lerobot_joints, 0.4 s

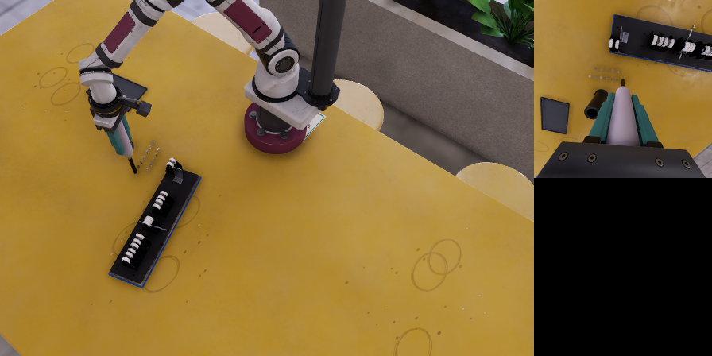R joints 29 26 106 -16 55 25, 341 -195 898, 1 -2 -100, 93 37 0, 29. Camera 673 495 1875, -41 -32 -85, -62 79 0
{"j1.pos": 29.2, "j2.pos": 26.1, "j3.pos": 105.8, "j4.pos": -15.8, "j5.pos": 54.6, "j6.pos": 25.2, "grip.pos": 37}

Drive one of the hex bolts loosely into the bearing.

{"j1.pos": 29.0, "j2.pos": 24.5, "j3.pos": 105.6, "j4.pos": -16.4, "j5.pos": 56.8, "j6.pos": 24.9, "grip.pos": 0}
